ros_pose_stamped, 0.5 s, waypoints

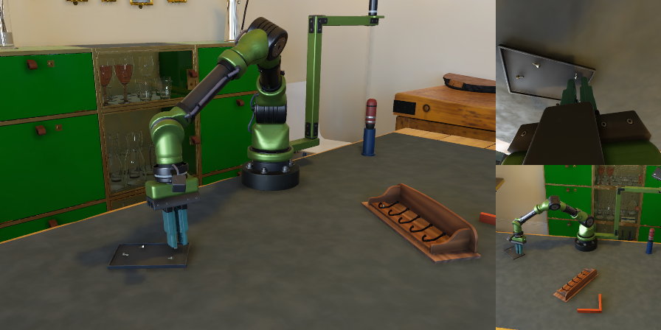R 186 -452 28, 12 -3 -99, 23 97 0, 11. Camera 920 -933 443, -71 65 -29, 68 74 0
pose: {position: {x: 0.1859, y: -0.4518, z: 0.0285}, orientation: {x: 0.115, y: 0.991, z: -0.006, w: 0.061}}
gripper: {position: 0.0112}

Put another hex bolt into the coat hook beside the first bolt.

pose: {position: {x: 0.1886, y: -0.4531, z: 0.0192}, orientation: {x: 0.113, y: 0.992, z: -0.006, w: 0.060}}
